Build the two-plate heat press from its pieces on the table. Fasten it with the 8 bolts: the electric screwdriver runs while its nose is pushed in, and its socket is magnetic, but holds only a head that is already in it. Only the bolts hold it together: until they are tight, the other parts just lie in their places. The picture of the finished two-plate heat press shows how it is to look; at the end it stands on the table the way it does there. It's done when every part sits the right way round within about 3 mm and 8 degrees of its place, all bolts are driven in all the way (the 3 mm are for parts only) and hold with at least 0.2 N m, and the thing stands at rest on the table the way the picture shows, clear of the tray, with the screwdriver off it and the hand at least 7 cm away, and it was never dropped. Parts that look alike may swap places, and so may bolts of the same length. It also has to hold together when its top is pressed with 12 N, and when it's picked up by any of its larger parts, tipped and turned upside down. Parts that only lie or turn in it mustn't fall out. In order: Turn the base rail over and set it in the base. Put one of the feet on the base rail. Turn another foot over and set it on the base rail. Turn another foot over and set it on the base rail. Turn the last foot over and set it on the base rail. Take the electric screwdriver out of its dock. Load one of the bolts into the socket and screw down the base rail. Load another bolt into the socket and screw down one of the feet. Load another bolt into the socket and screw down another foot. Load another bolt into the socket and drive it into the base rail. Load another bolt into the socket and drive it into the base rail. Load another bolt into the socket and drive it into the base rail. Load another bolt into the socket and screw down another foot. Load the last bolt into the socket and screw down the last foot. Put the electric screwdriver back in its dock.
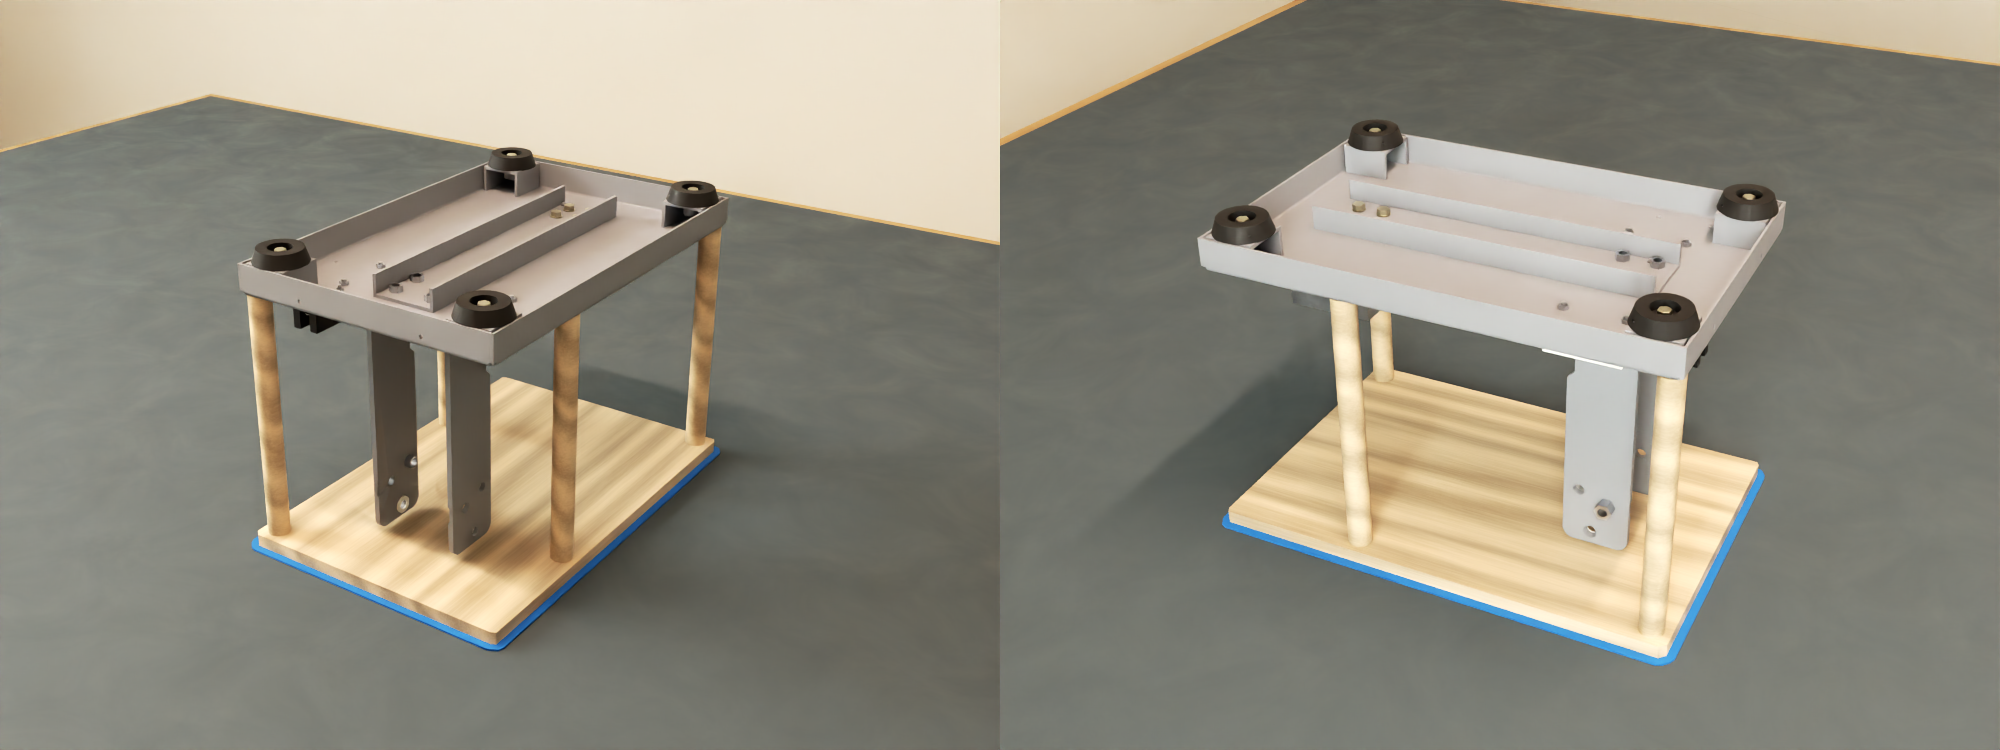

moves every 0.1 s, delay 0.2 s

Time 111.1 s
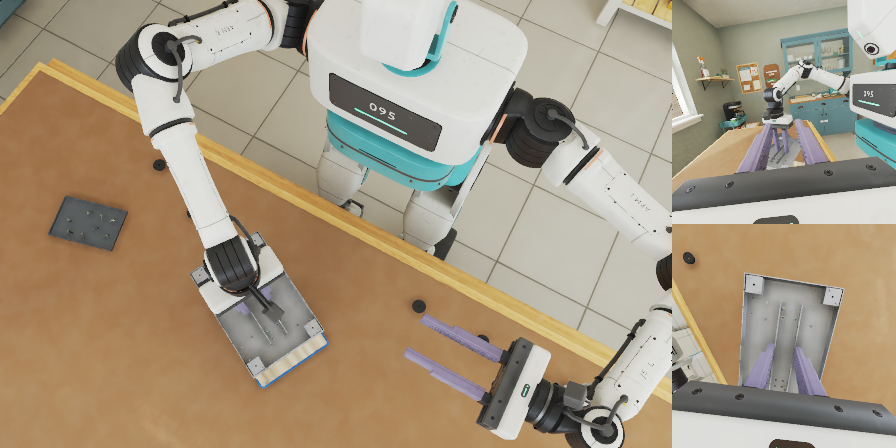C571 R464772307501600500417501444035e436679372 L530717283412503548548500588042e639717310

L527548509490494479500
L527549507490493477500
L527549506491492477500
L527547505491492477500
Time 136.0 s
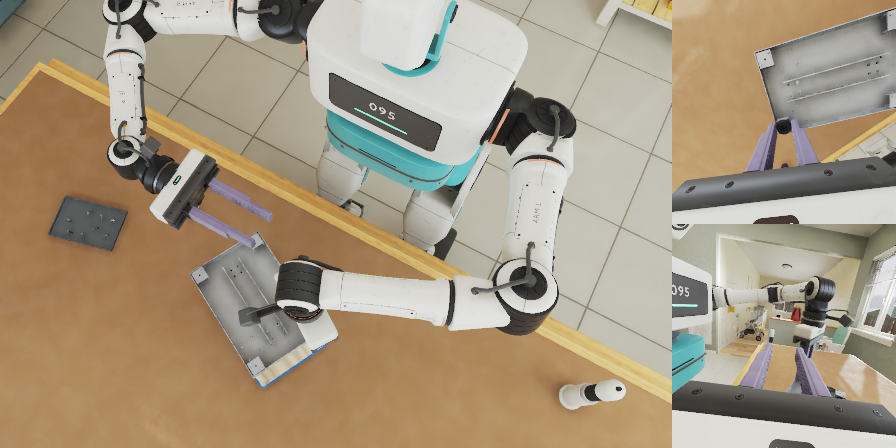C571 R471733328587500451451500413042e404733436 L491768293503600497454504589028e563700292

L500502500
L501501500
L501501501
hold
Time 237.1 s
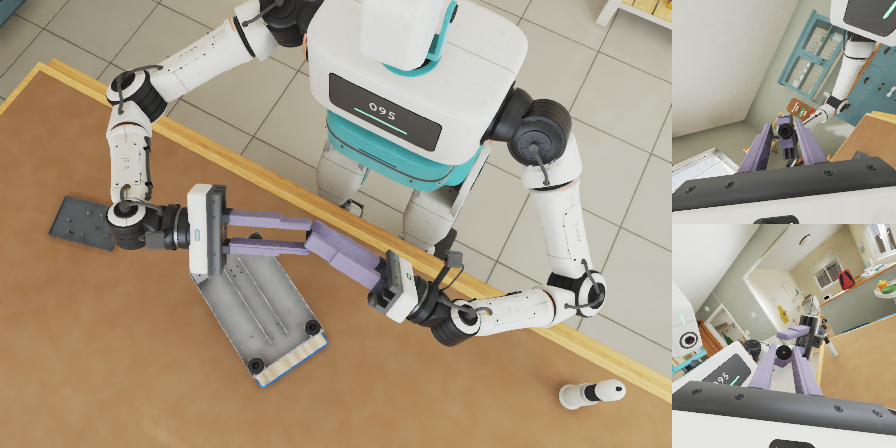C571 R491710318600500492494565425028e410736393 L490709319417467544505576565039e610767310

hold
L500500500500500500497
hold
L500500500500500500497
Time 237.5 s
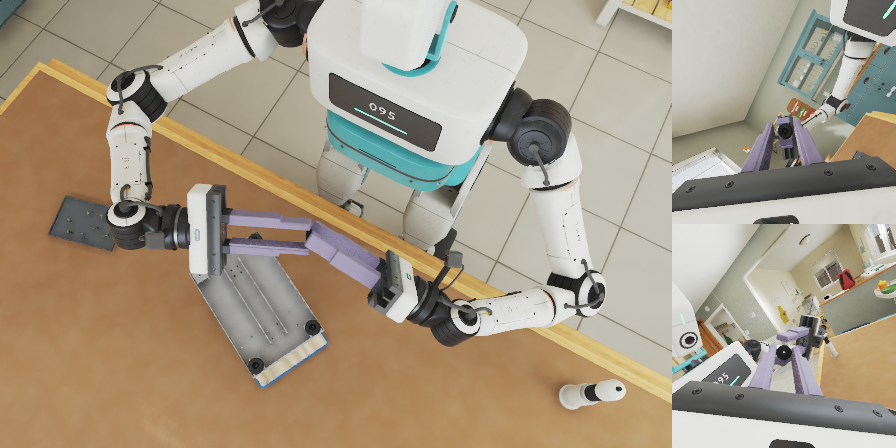C571 R491710318600500492494565425028e410736393 L490709319417467544505576565033e610767310

hold
L500500500500500500497
hold
L500500500500500500497
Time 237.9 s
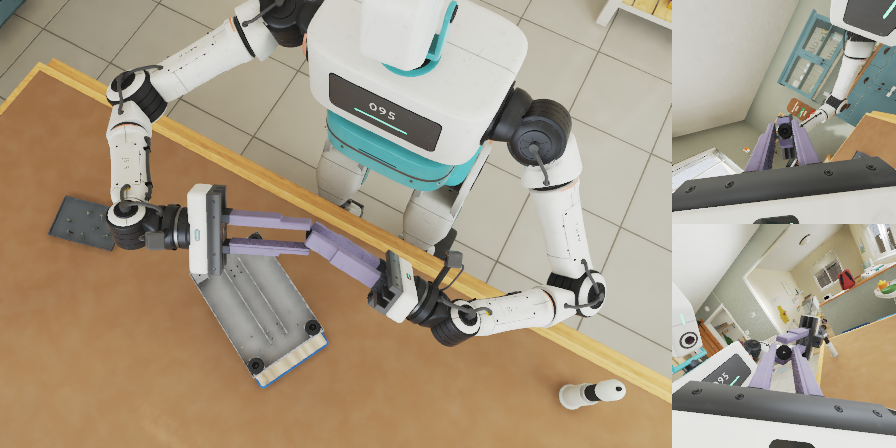C571 R491710318600500492494565425028e410736393 L490710319417467544505576565028e610767310

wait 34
R500500500500500500516
hold
hold
hold
hold
hold
hold
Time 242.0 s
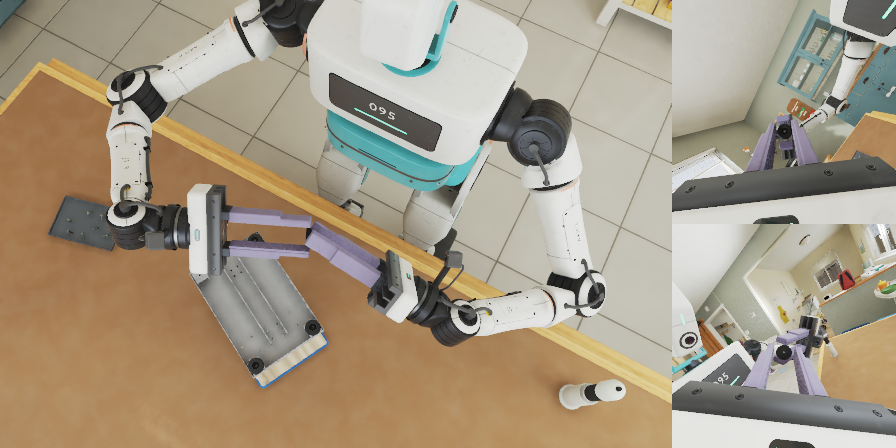C571 R491710318600500492494565425044e410736393 L490710319417467544505576565028e610767310

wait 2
R497500500
R493500501
R486500502
R479500504
R472498506 L502500500
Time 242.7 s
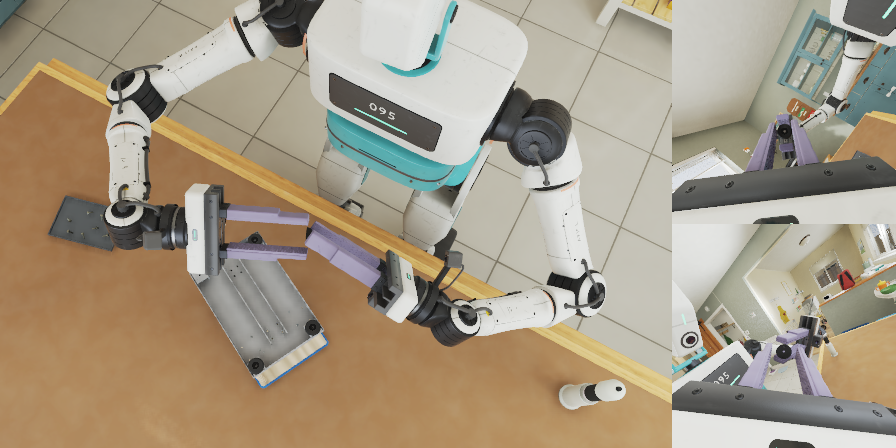C571 R488710318600500492494565425044e410736394 L490710319417467544505576565028e610767310

R467496510e494493512 L504501500500500499500
R463493516 L507502499499500495500
R460492523 L509503499499500490500
R460490528 L506508499498500481500
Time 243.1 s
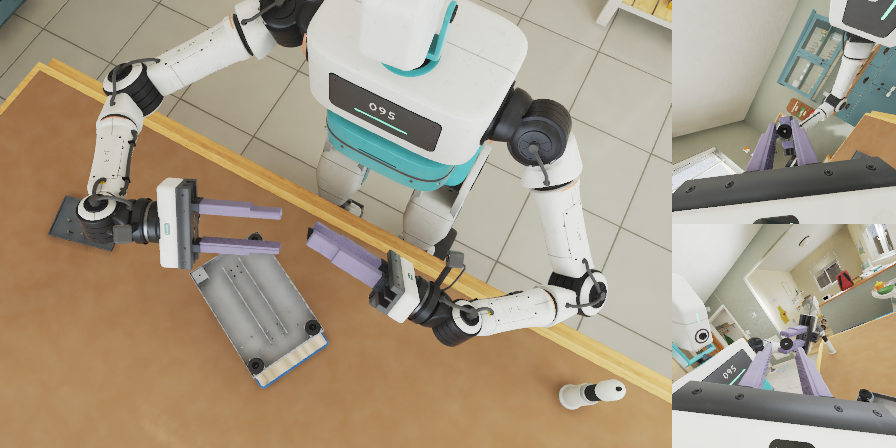C571 R476709322600500492494565425044e407733399 L491710319416468544506576565028e613764310

R462488529 L501513500498500472500
R467488526 L493518499498499466500e504446473
R472489523 L485521499498497463500e478461471
R480492517e497493511 L474523497500493462500e456467469
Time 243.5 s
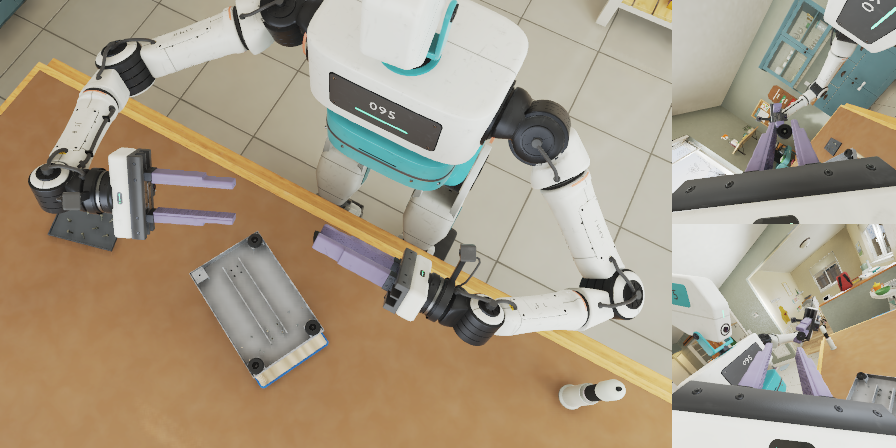C571 R458704335600500491493565425044e404731409 L492716319411505545535570562028e620744301

R488495511 L465525496501488461500
R495498505 L461527497502486463500
L459528499503484465500
R500500500 L459527500504484468500
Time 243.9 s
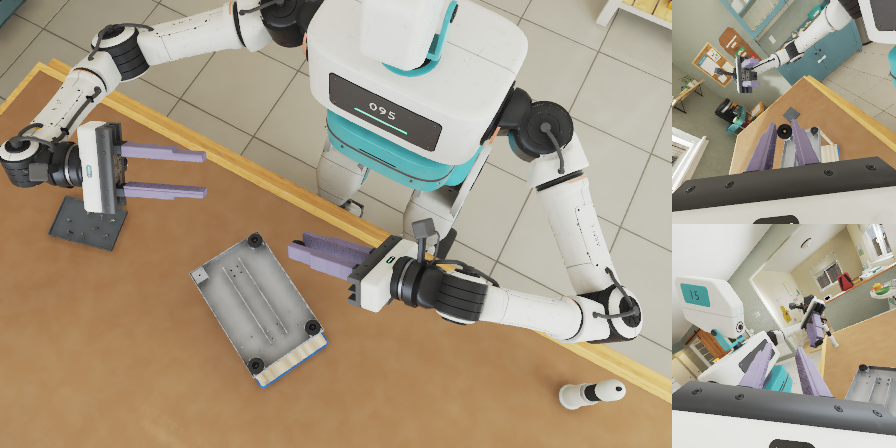C571 R452701340600500492494565425044e403729413 L480726318420548535557545568028e597727289

L460525501504485472500
L461525502506485476500
L461527501506483480500
L461530501505482487500
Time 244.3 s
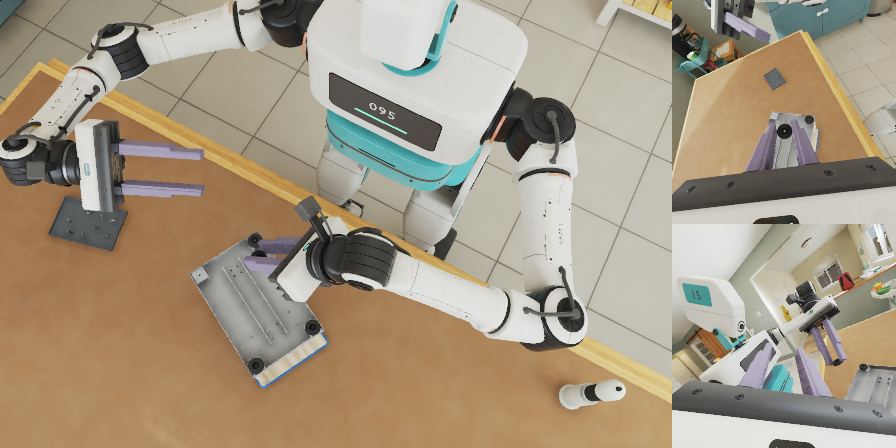C571 R452701340600500492494565425044e403729412 L461739317446581523552511585028e567712289

L462531502503482493500
L468532502502483497500
L474533502501484500500
L483531502501488501500
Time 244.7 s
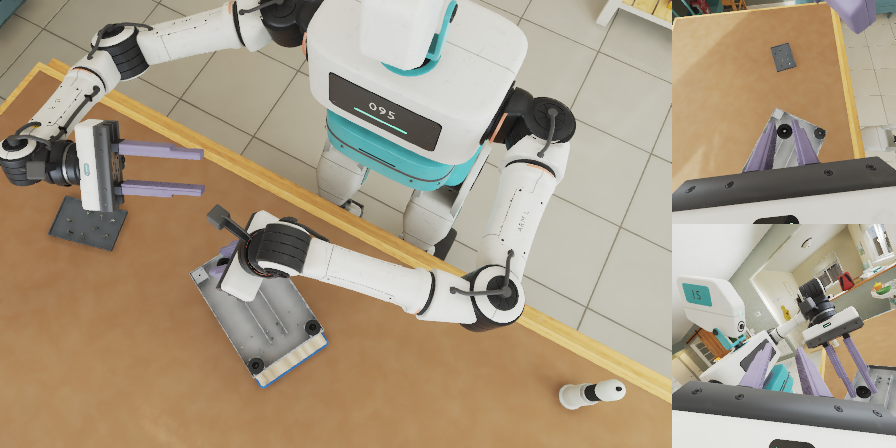C571 R452701340600500492494565425044e403729412 L447750317453587515532501595028e550710296

L490525502501492501500
L495517501
L498511501500499501500
L499506501
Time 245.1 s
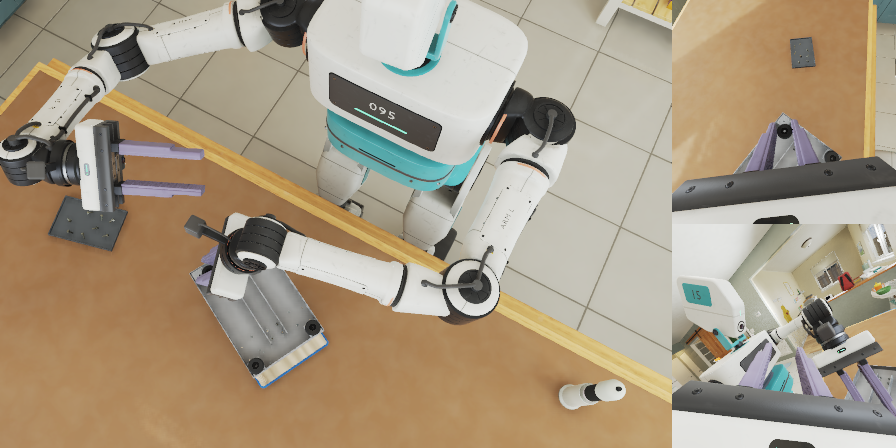C571 R452701340600500492494565425044e403729412 L441763317451587508516500599028e547714297

hold
hold
hold
hold
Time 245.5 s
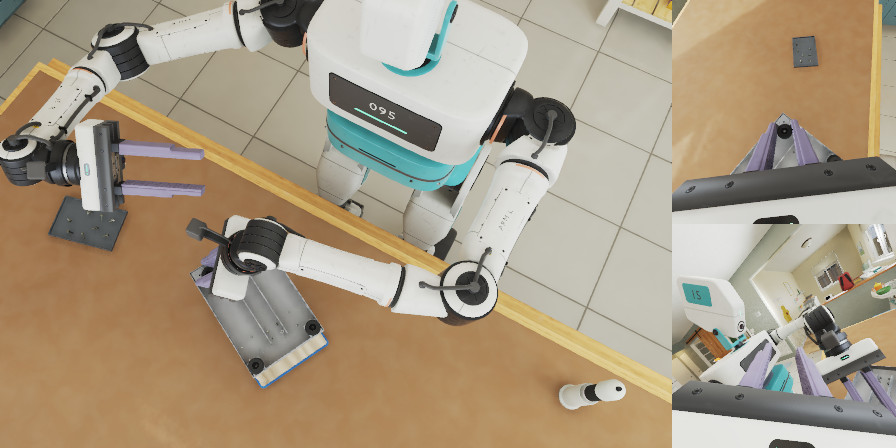C571 R452701340600500492494565425044e403729412 L440764317451587508516500599028e547715297

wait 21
L499501501
L497502501
L494503501
L492504502
L491505502
L491505501
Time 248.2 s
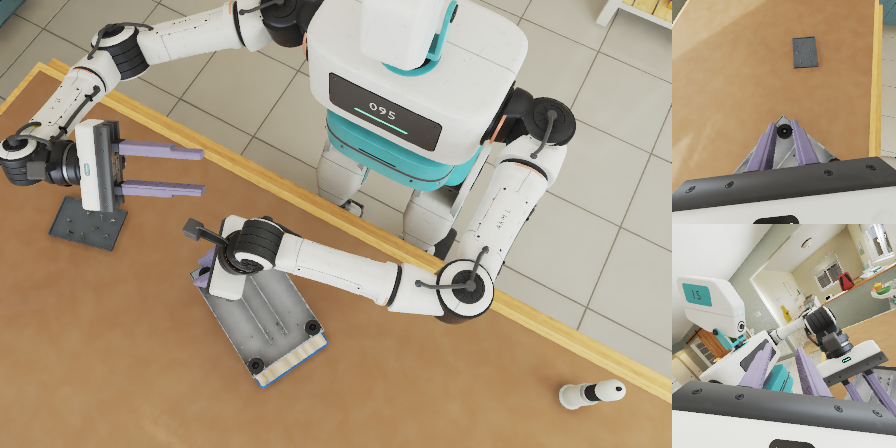C571 R452701340600500492494565425044e403729412 L438765318451587508516500599028e545716298

L493504501
L496504500
L498503500
L500502499
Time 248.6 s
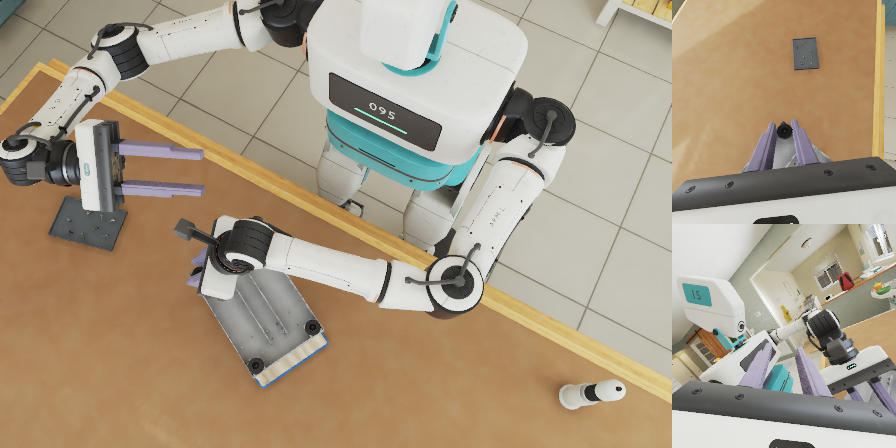C571 R452701340600500492494565425044e403729412 L435767318451587508516500599028e542717299

L500501499
L499502499
L500501499
hold
L500501500
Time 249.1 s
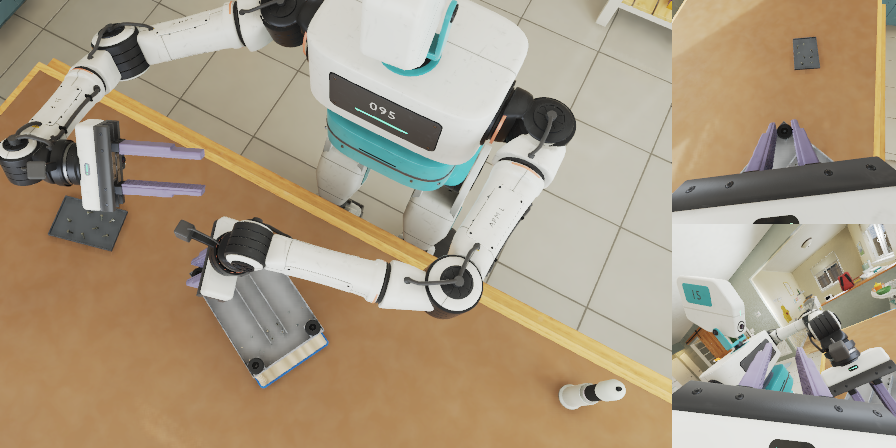C571 R452701340600500492494565425044e403729412 L435768318451587508516500599028e542717299

L500501501500500499500
R500500500
L499501501
L499502500
L499503500
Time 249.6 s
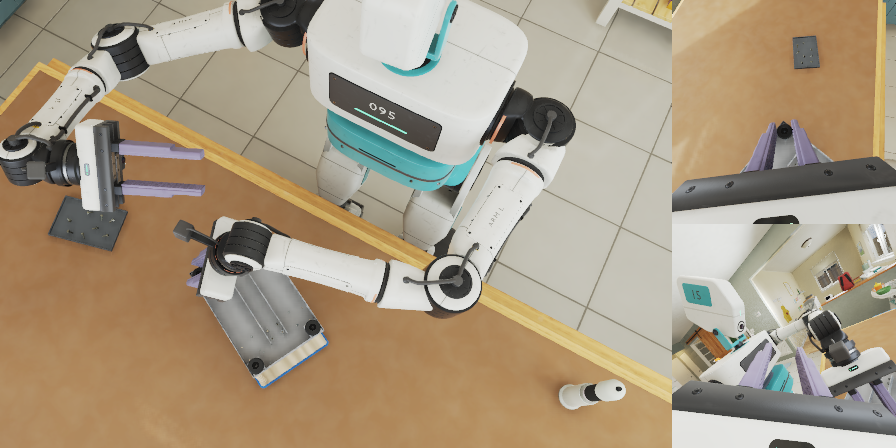C571 R452701340600500492494565425044e403729412 L435768318452587508516500599028e542717300

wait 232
L500503500
L500503499500497500500
L500502499500495500500
L501502499500494500500
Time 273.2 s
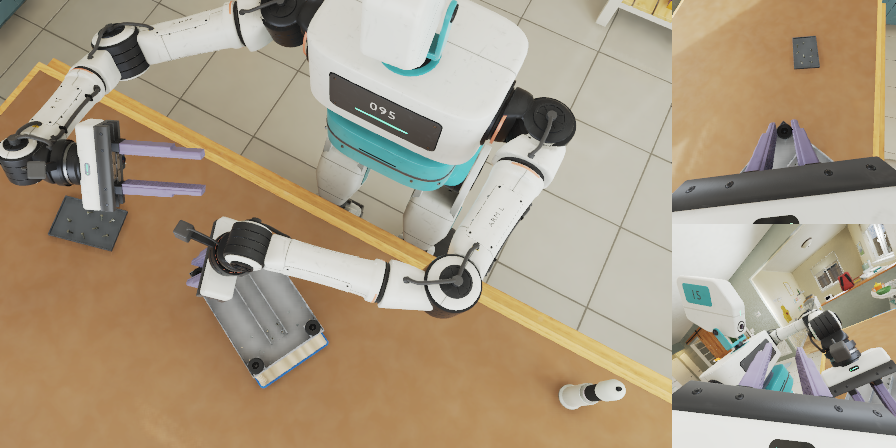C571 R452701340600500492494565425044e403729412 L435768318451587507515500599028e542717300

L501502499500495500500
L500502500500500500500
L499502500500504500500
L499502500500505500500
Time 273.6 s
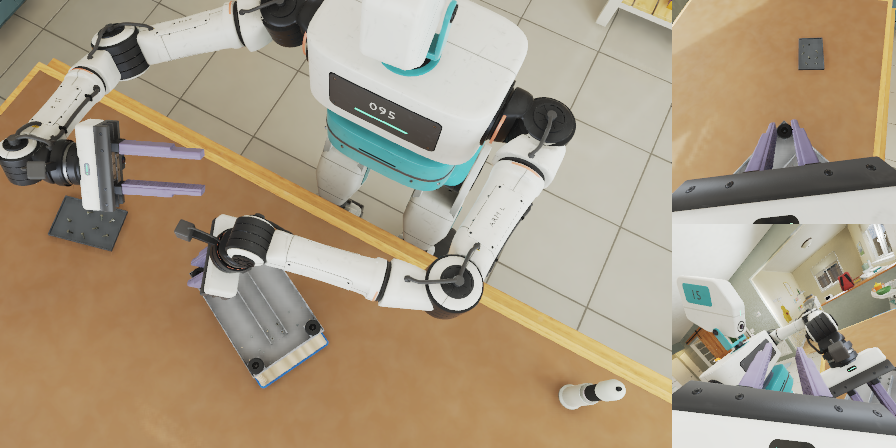C571 R452701340600500492494565425044e403729412 L435768318450587505509500600028e542717299

L498502500500505500500
L498502499500506500500
L498502499500506500500
L499502499500506500500
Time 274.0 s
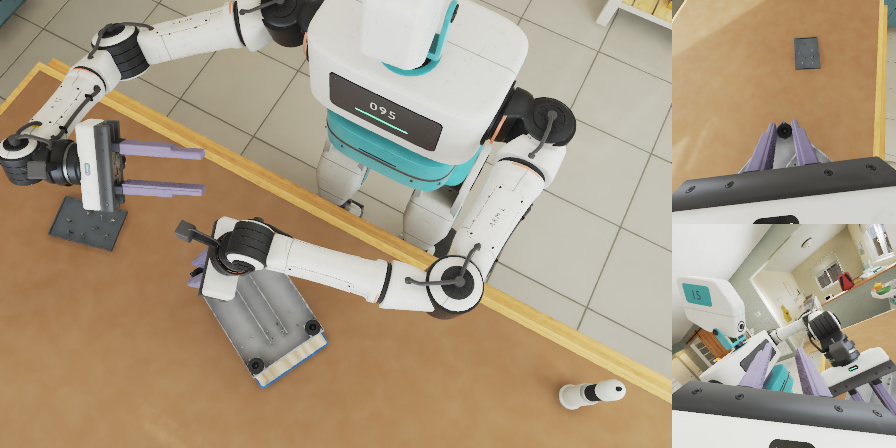C571 R452701340600500492494565425044e403729412 L435768318451587509517500599027e542718299

L500502499500505500500
L500502500499500500500
L499502500499496500500
L498502500500494500500
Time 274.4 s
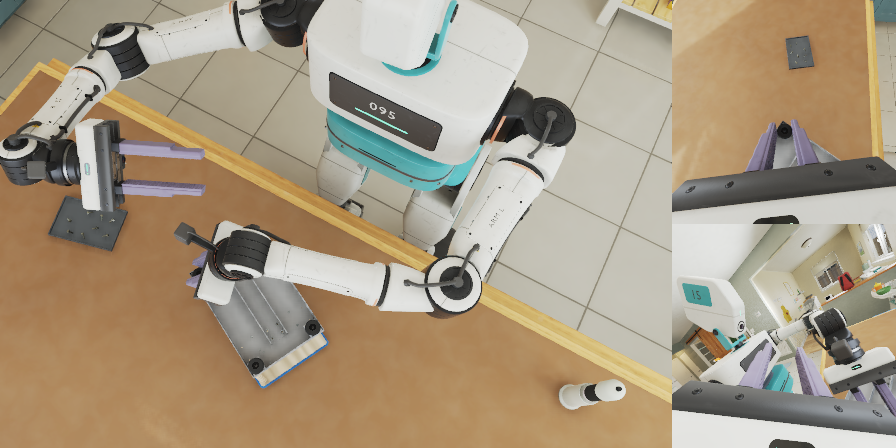C571 R452701340600500492494565425044e403729412 L435768318452587512523500597027e542718300

L498502500500495500500
L498503500
L498504499500499500500
hold
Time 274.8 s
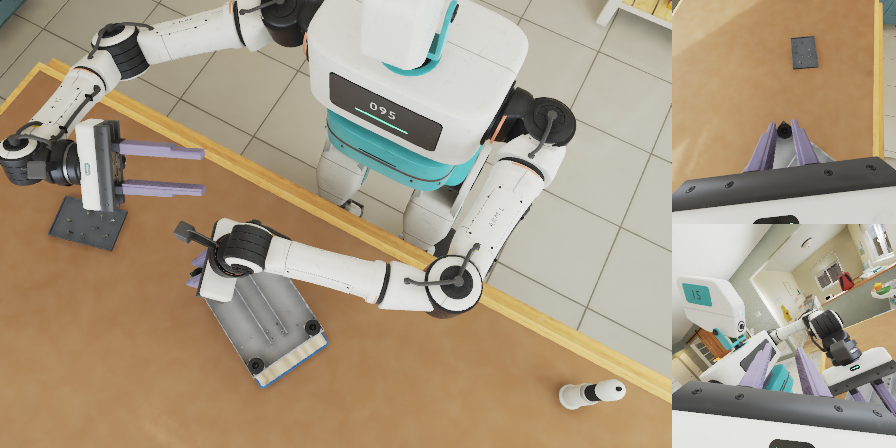C571 R452701340600500492494565425044e403729412 L435768318451587509517500599027e542717300

hold
hold
hold
hold
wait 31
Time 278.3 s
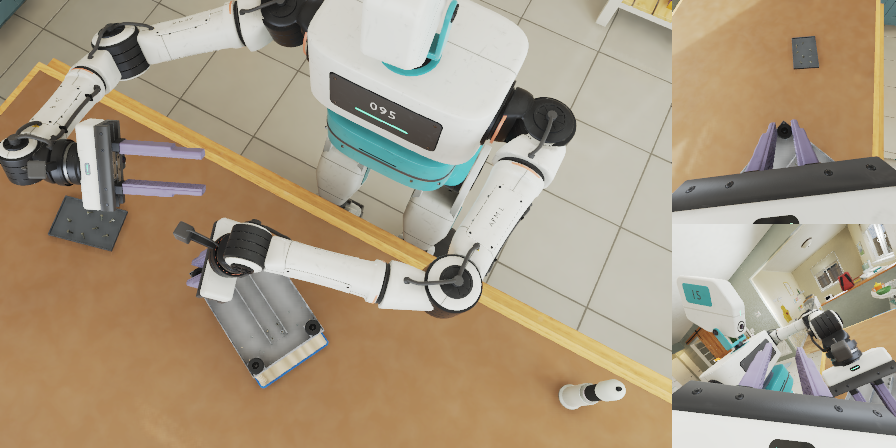C571 R452701340600500492494565425044e403729412 L435768318452587509517499599027e542717300

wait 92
L498504500499500500511
R499497499
R499492499
R499489499500500504500
R498488500501500511500
R493493502502499521500
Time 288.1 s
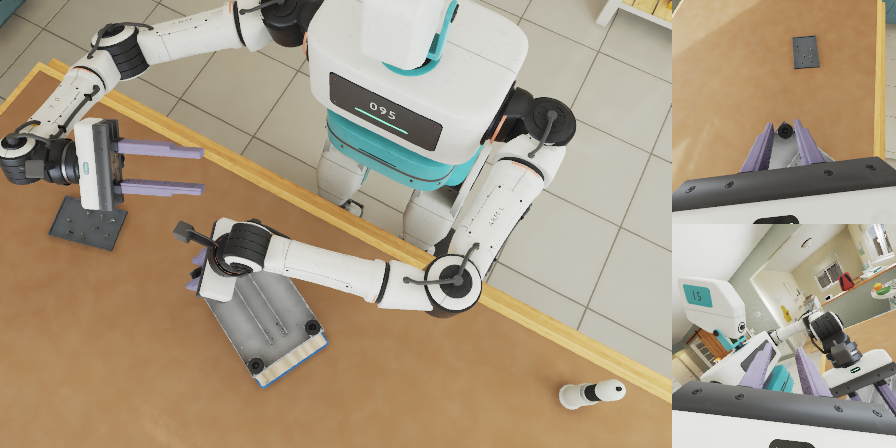C571 R452699340600501492493565425044e403727411 L435768318452587508517500599037e542717300

R487499504502499528497
R484505504501499527500
R484510504501499522500
R484512503501499520500e502472501
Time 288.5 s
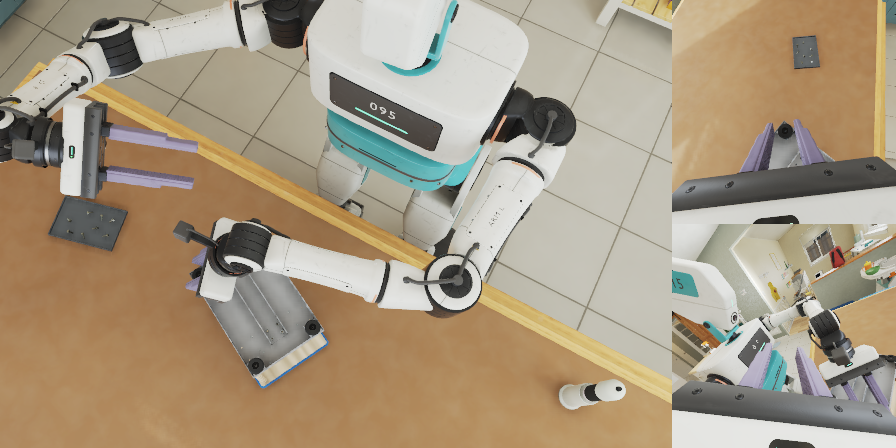C571 R449697341594533493473561426044e404714405 L435768318452587508517500599037e542717300

R484512503501500520497e503459511
R482513504501500520500e506454516 L499503500
R476517505501500521497e509458515 L499501500
R472520504501499523500e509464512 L499499501
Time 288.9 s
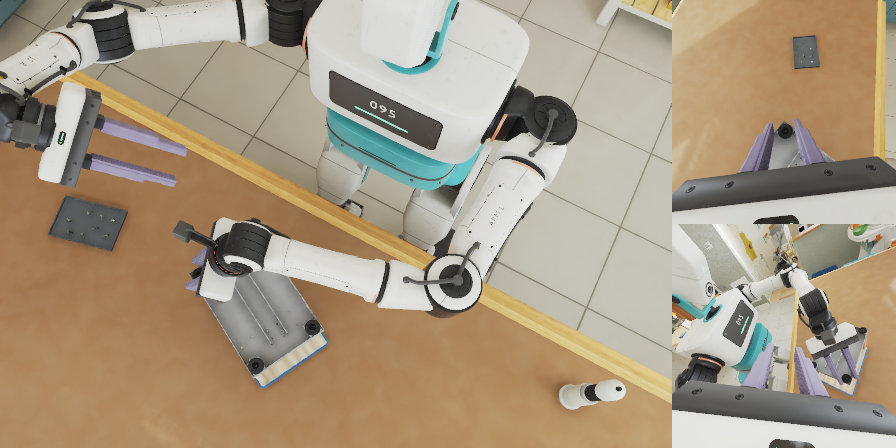C571 R442702343580560495456552426038e406699408 L435768318451587508517500599037e542717300

R471522505501499524497 L499497501
R466526507502499527500e504485509 L502489500
R459532508501500530497 L506479499500499500500
R454535510501499531500e500493518 L514471497500498500500
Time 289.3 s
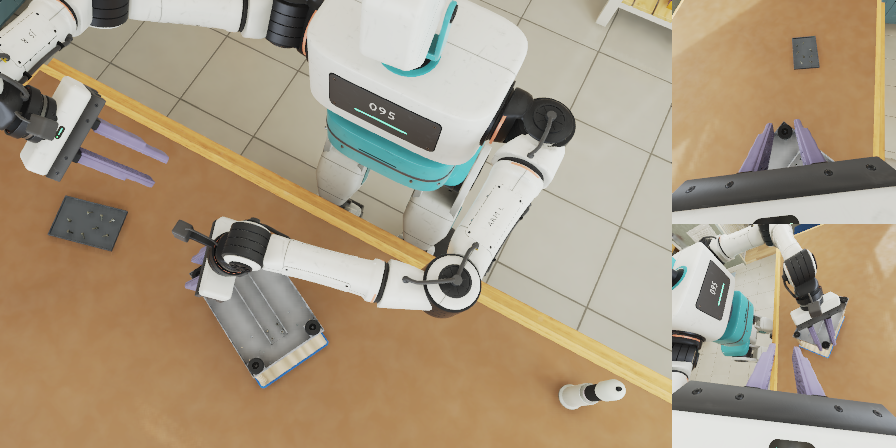C571 R430711345555584497442535426032e409688412 L435767318452587508517500599038e542716300

R452536512501499529497 L522468493500498500518
R454535512501499523500e497504520 L532470489
R458536510500499517497 L540474489501499500500
R462534508500499511500 L543479489
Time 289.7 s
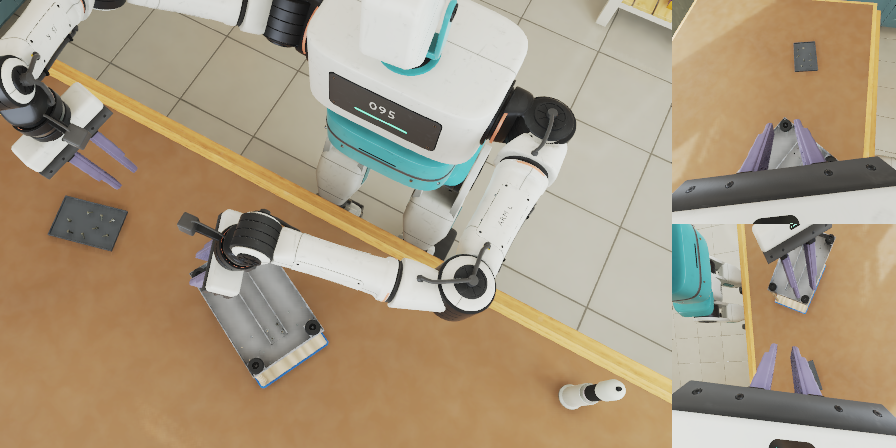C571 R410727350514599499433509426026e408687420 L442754316451587507514500599038e550710296

R466533508500499505497 L543484490500499500500
R467533507 L544487489500499499500
R466535506500500501497 L546488488
R465536506500499501500 L548489488501499499500
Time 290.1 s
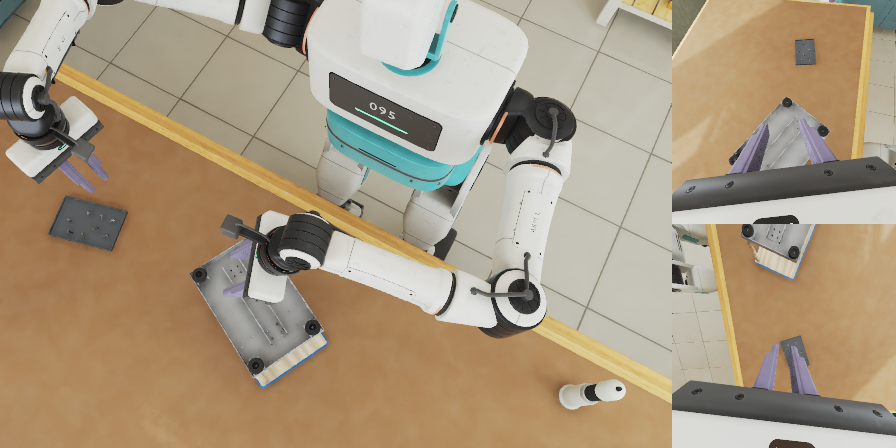C571 R394742353501600499434500425020e405694425 L461746311450587506512500599056e567707290

R464537508500499501497 L550491489
R464539509 L551492489
R464541509500499500497e498511499 L552494489500499499500
R465541508 L551496489
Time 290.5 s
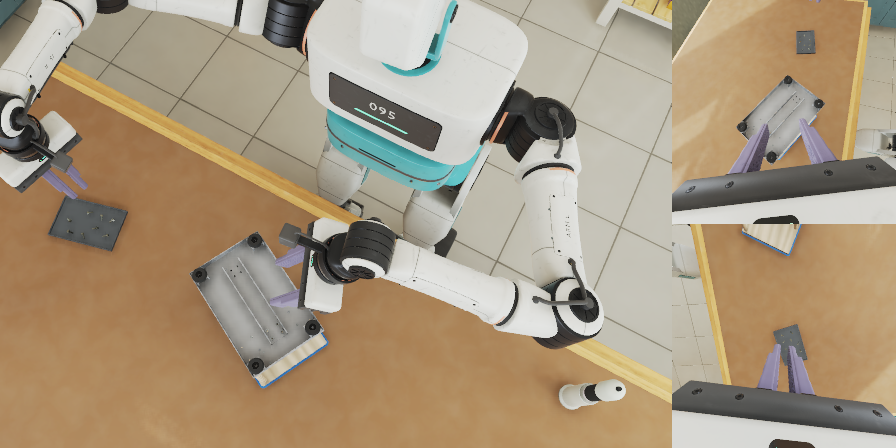C571 R378758357501600500435500424014e403701426 L482741306450587506511500599056e588708288

R466540509499499501500 L551497488
R468542509499499501500 L552497488
R470544508500499501500 L554497488501499499500
R474544506500499501500 L553498487
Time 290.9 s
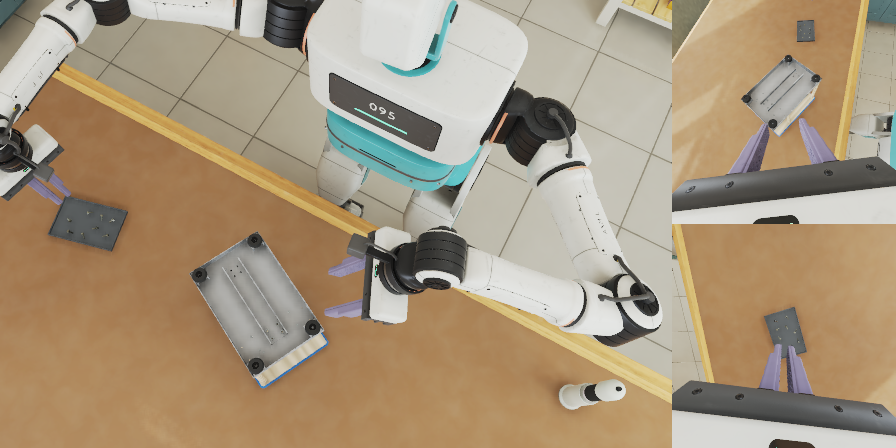C571 R363776361501600500436501423011e402706423 L504739301450587505510500600056e609711292

R480543504499498501503 L552499486
R487537501 L550500487500500499500
R493528499 L548501488
R497519499 L547502487500499500500
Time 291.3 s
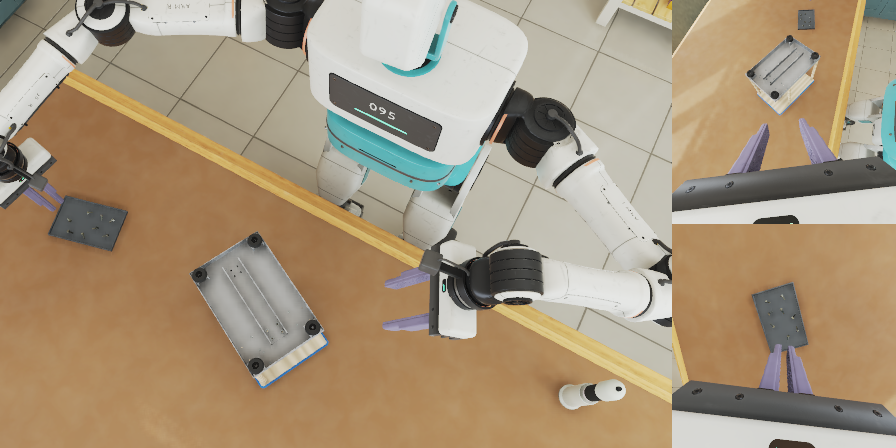C571 R353795364501600500438501422011e402714417 L527738295450587504509500600056e629714302

R499511499500500500497 L546502486
R500505498 L546501486
L548501486501499500500
R500501500 L550503486501499502500
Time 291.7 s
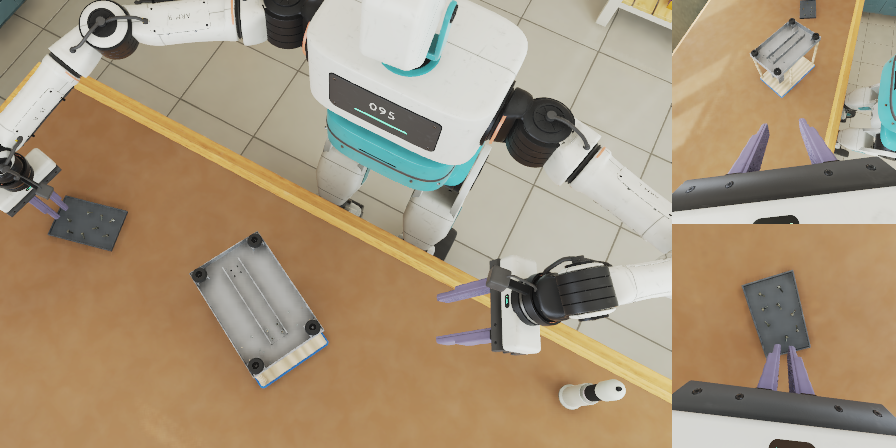C571 R352802363501600500438500422014e402717414 L548738289450586503507500600056e644715315

L550505487500499503500
L551506487500499503500e520500536
L551506487500499503500
L551506488500499504500
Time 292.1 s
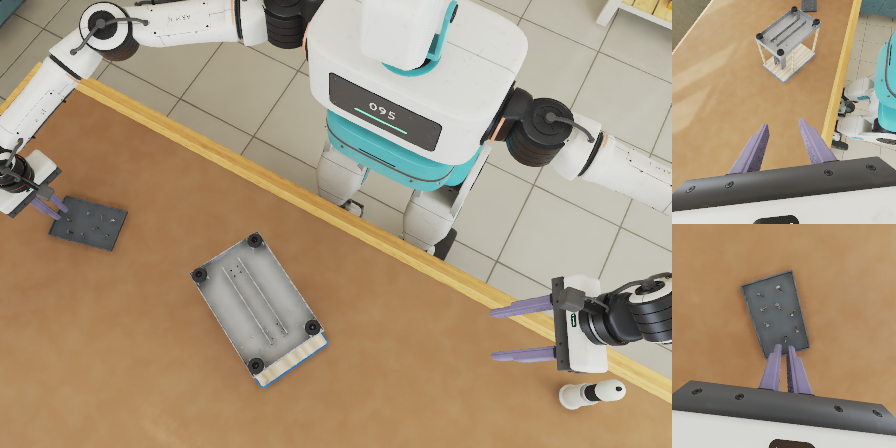C571 R352803363501600500438500422011e402717414 L569740283446584503506500600056e654715332

R500499500500500500503 L550506488500499504500e508501522
R500500500e500496499 L549508487500499504500
L548509486500499504500e503502510
Re500498499 L549511486500499505500
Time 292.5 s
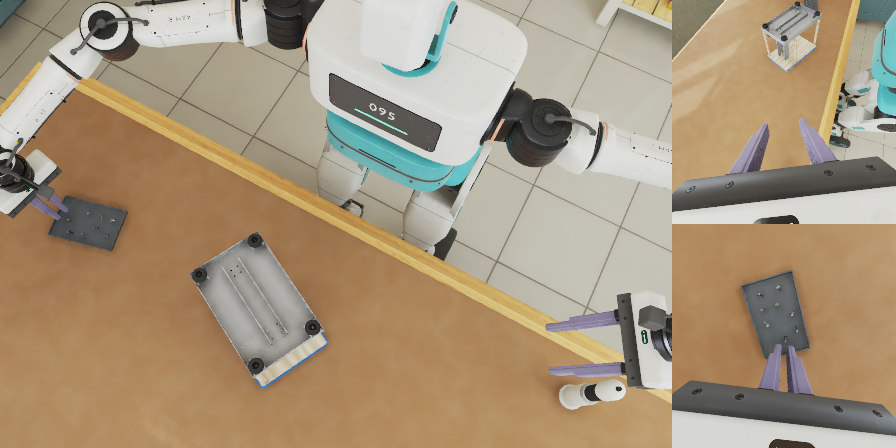C571 R352803363501600500438500422011e402717414 L591742278441580503505500600056e659714343

R500501501500500500503 L549514487501499505500e501506501
R500499499500500501497 L548516487500499505500
L547519486500499506500
R500499499500500500500 L541523486500498506500
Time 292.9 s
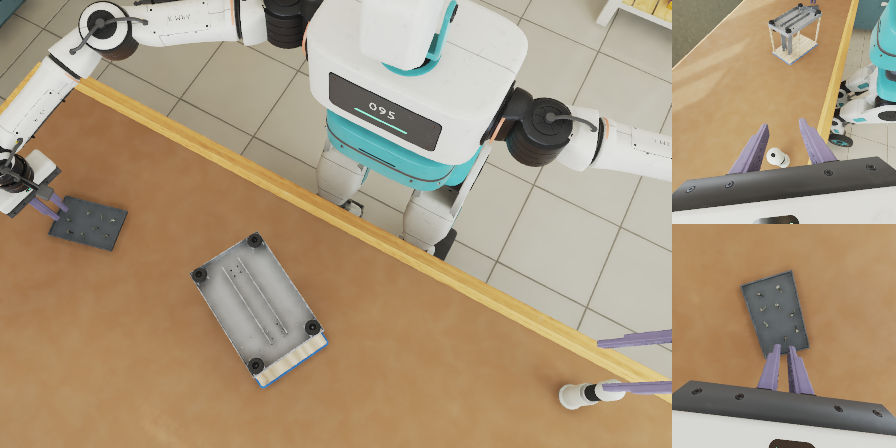C571 R352803363501600500438500422014e402717414 L613747272434575502503500600056e659716344

L531527488500498506500
L520530491500499506500
L510531493500499506500
L501528495500498505500
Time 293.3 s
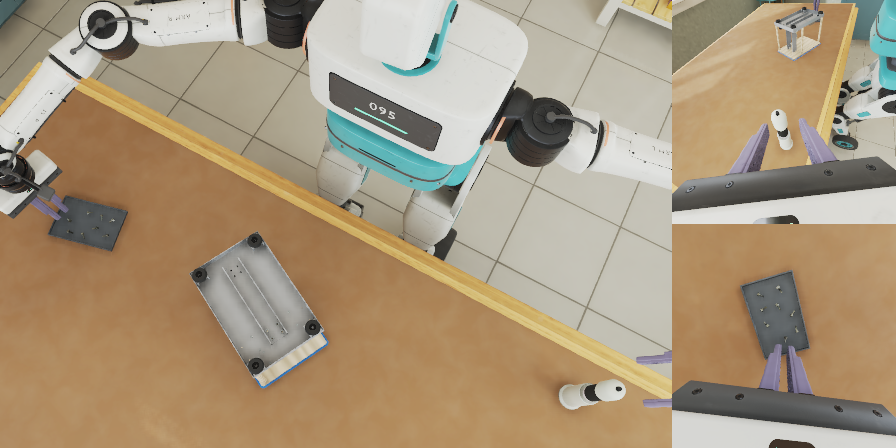C571 R352803363500600500438500422011e402717414 L629759266425566501501500600056e657716338

L493522497500498503500
R499500501500500500503 L491515499500499501500
L493509500500500500500
R500500500 L496504500
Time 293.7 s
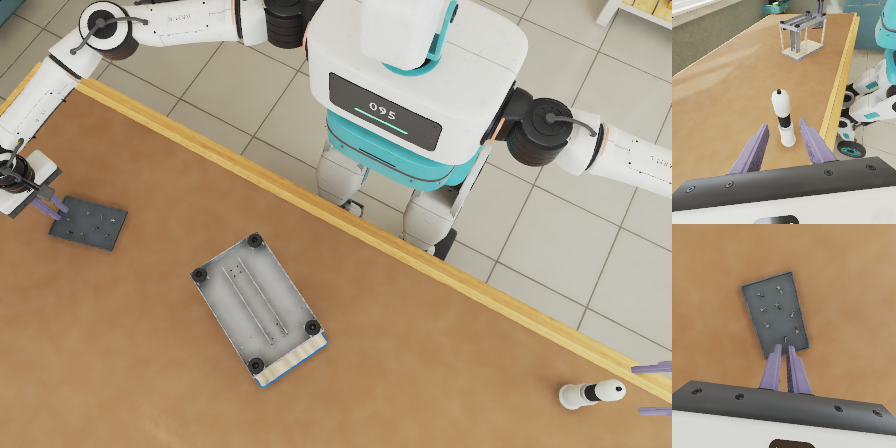C571 R352803363500600500438500422011e402717414 L628768265421562500499500600056e657717336

hold
R500500500500500500497
hold
hold
